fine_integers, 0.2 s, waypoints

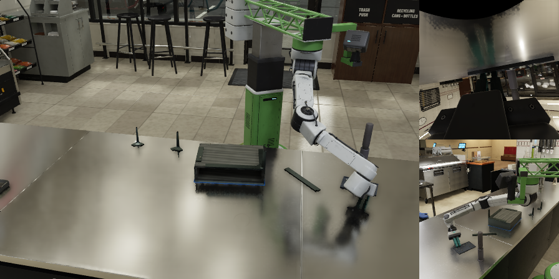R 829 52 21, -48 70 -53, -83 -56 0, 11. Base. Camera 1940 -1019 965, -85 28 -45, 32 95 -1
82920,5247,2124,-21331,11263,11826,1106,0,0,0

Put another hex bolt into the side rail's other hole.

82920,5247,2124,-21184,11341,11768,6,30,52,8
